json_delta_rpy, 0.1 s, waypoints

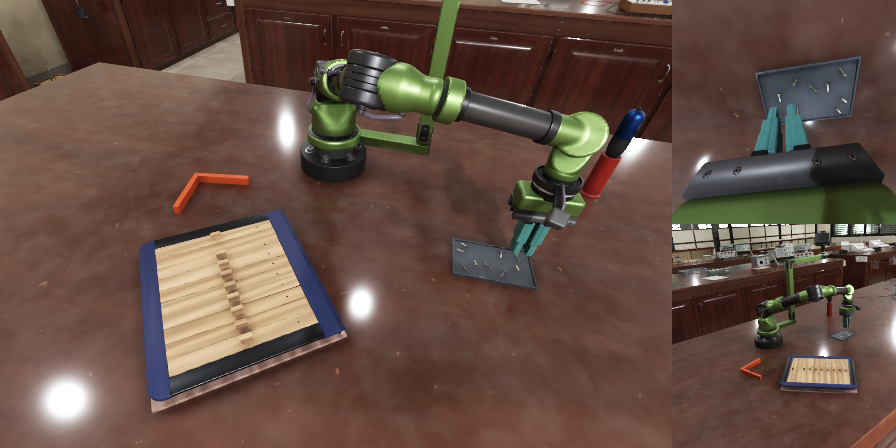R 235 433 54, 0 -1 -100, 10 -100 1, 12. Camera 785 231 508, -72 -20 -66, -29 96 2

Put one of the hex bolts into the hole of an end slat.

{"arm": {"position": {"x": -0.1, "y": -0.5, "z": -0.6}, "rotation": {"roll": 0.1, "pitch": -0.3, "yaw": -0.4}, "grip": 0.13}}
